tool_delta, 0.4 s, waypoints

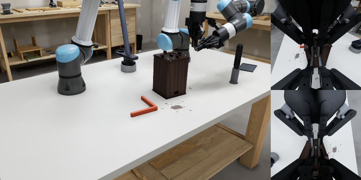R 294 286 1193, 0 100 0, 30 0 -95, 6. L 325 314 1203, -87 42 -27, -30 0 95, 10. Camera 544, 0 42 91, 100 0 0

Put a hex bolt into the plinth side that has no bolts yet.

R500500500500500500501 L499501498500500500499
